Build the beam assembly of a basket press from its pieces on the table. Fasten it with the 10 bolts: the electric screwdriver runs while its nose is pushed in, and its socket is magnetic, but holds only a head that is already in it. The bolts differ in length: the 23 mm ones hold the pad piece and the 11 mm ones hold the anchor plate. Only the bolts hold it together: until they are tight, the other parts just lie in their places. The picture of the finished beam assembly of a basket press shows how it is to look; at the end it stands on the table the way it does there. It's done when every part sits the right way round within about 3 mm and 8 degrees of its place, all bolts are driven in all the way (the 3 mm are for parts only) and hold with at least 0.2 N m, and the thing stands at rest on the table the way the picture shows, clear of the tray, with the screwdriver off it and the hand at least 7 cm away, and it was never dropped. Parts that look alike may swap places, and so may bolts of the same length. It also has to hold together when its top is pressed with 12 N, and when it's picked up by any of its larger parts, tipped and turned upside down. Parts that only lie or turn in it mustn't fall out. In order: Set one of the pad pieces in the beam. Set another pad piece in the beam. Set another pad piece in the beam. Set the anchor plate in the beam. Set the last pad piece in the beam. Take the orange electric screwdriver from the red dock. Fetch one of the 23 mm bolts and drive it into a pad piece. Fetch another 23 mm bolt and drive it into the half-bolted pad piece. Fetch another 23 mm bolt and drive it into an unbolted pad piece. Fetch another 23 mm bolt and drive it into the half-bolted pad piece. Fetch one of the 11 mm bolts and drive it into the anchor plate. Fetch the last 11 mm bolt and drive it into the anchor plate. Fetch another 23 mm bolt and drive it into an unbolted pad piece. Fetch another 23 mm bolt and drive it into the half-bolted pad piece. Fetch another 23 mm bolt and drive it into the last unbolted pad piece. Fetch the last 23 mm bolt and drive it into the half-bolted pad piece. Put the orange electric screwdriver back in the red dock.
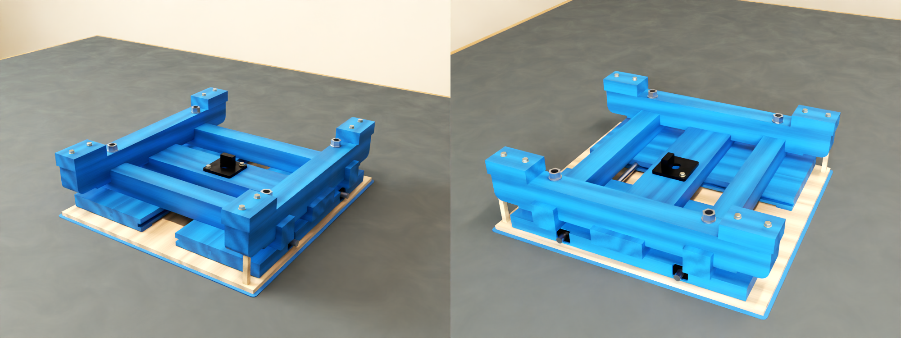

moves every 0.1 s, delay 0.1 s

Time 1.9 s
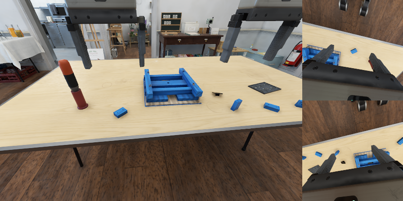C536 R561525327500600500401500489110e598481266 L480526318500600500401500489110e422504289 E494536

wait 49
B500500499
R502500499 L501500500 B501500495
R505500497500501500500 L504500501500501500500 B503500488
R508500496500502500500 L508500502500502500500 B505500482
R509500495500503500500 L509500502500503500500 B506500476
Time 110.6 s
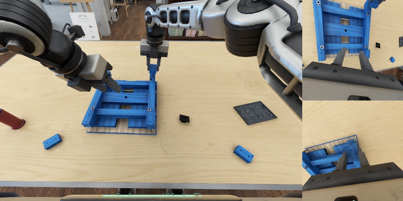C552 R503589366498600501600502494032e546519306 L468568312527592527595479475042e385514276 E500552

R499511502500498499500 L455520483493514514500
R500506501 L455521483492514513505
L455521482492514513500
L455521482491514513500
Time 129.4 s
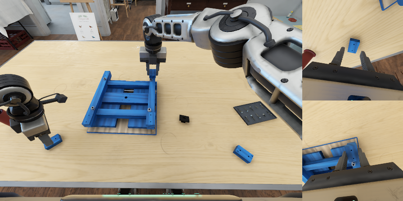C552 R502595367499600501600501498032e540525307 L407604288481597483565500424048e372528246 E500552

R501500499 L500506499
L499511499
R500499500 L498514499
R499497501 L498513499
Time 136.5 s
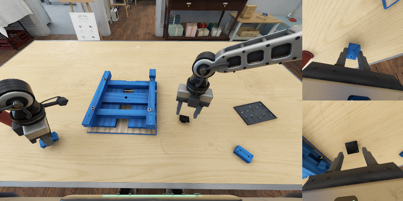C552 R536604313496599484597500475058e595513297 L407606287481597483565500424031e372529246 E500552

L504489502498500496500
L508486503497500493500
L512481505496500489500
L514476507494500486500
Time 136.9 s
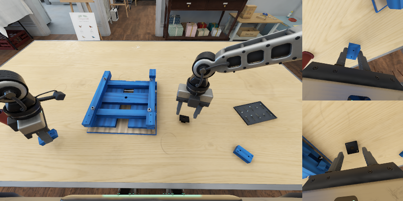C552 R536604313496599484597500475058e595513297 L409601288489597480565492424031e372528245 E500552

L517474508493500482500
L521474509492500479500e501493507
L523474510492501478500
L523473510493501477500
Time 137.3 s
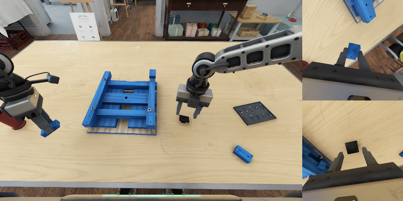C552 R536604313496599484597500475058e595514297 L418590292517594470558466426031e372527247 E500552

L522474509494500477500
L522475509494499477500
L522475510494499477500
L522475511494499477500e504496513
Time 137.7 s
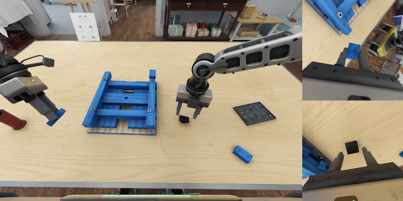C552 R536605313496599484597500475058e595514297 L428579296548579462541441431031e373526251 E500552

Re501503499 L522477511495499477500
L520479511496499478500e504500512
L517483509496499482500
L514486507497498485500
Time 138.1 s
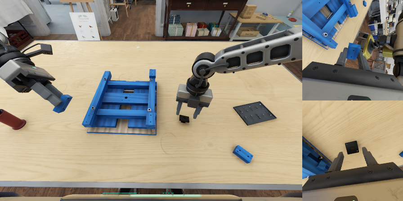C552 R536604313496599484597500475058e595514297 L437568301571556458519426435031e374525256 E500552

L509491505498498489500
L506493504499499493500
L503496502500500496500
hold
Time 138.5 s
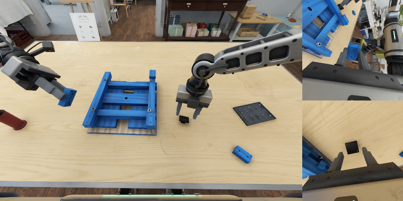C552 R536605313496599484597500475058e595514297 L441565304580543458509422438031e375526259 E500552

L500501500
hold
L500500500
hold
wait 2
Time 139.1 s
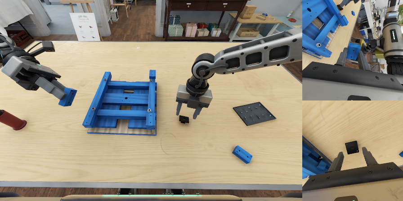C552 R536605313496599484597500475058e595514297 L441565304580543458509422437031e375527259 E500552

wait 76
L500500500501501500500
L500501500504502499500
L500501500509504497500
L499500500513505496500
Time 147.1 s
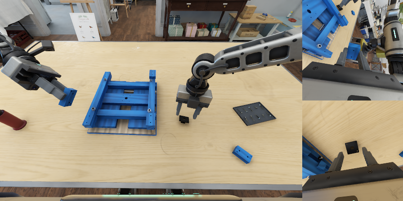C552 R536605313496599484597500475058e595514297 L441565304579544458506425434031e375527259 E500552

L499500500515506495500
L500500500516507495500
L500500500514507496500
L500500500511505497500
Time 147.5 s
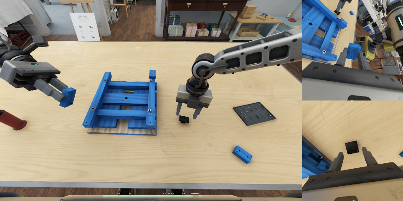C552 R536605313496599484597500475058e595514297 L441565304578548461494443418031e375527258 E500552

L500500500507503498500
hold
hold
L500500500500500500500
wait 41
L500500502502501500500
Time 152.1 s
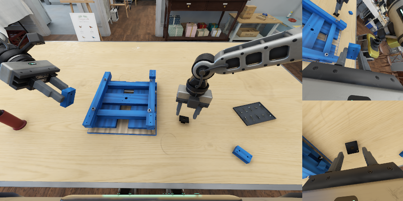C552 R536605313496599484597500475058e595514297 L441565304578550462490450414031e375527257 E500552

L501501505505502500500
L502502509509504501500
L502503514513505502500
L502504520518508503500e505494512
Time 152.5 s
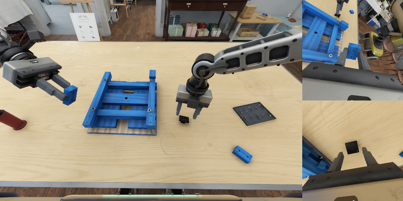C552 R536605313496599484597500475058e595514297 L441566307576554464486459410031e375527258 E500552

Re501503499 L502506525522510504500
L502508529525512505500e508494517
L501509531526514506500
L501508532526516507500
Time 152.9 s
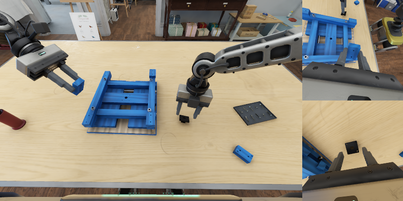C552 R536604313496599484597500475058e595514297 L442567318566570474472491405031e378524265 E500552

R500501500 L501510531525517508500
L502510531524517509500
L502511530523518509500
L501511530522519510500
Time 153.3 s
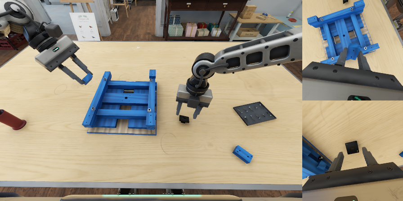C552 R536605313496599484597500475058e595514297 L442572332551585487447520418031e382523273 E500552

L500512531520520512500e514495518
L501513532519521513500
L501513532518521513500
L501514532517521514500
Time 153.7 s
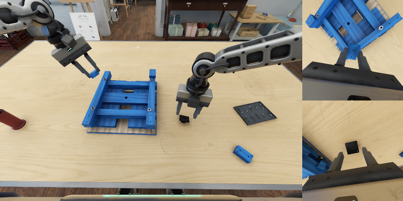C552 R536604313496599484597500475058e595514297 L443577346532595502420528447031e388521281 E500552

L501515531516522515500
L500515529514521516500
L499515528512519516500
L500516525510517514500e518500514
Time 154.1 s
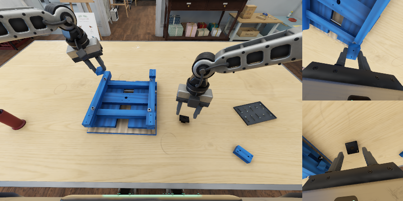C552 R536604313496599484597500475058e595514297 L443584360512598516403515482031e396521289 E500552

L501516519507513511500
L500514513505509507500
L500512507503505504500
L500509503501503503500
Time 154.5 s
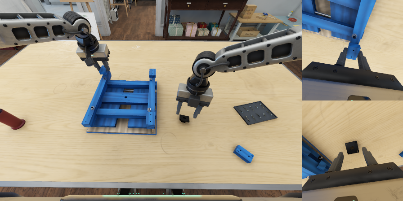C552 R537604312496599484597500474058e596514295 L444590367502597525400501502031e403522295 E500552

L500506502
hold
hold
hold
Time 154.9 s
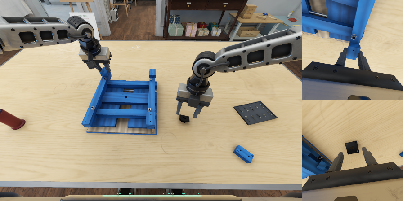C552 R537604312496599484597500474058e596514295 L444593368500597525400499504031e405523296 E500552

L500500500
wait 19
L500501500
L500502500
L500503501501499500500
L500503501
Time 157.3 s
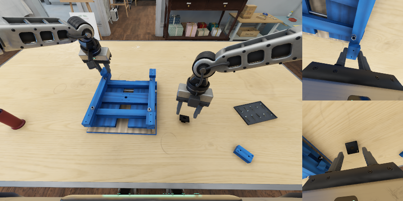C552 R537604312496599484597500474058e596514295 L444593368500597525400499504031e405523296 E500552

L500503500
L500503500
L500502500
hold
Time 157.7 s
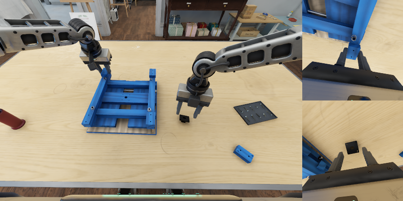C552 R537604312496599484597500474058e596514295 L444594368500597526400499503031e405524296 E500552

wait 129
R500501500 L500501500500500499517
R500504500
R499509499 L500499500500500500500
R499513499
